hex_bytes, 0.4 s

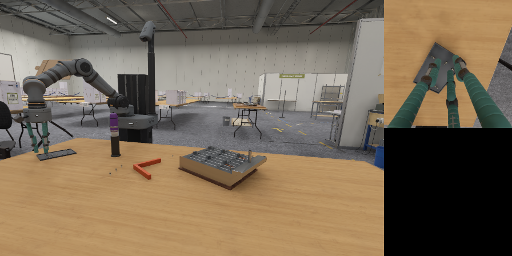R -714 286 846, 0 100 0, -83 0 -56, 34. Base. Camera 1086, 0 19 98, 100 -2 0

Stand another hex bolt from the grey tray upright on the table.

8017FB81E800800800BCB800800800
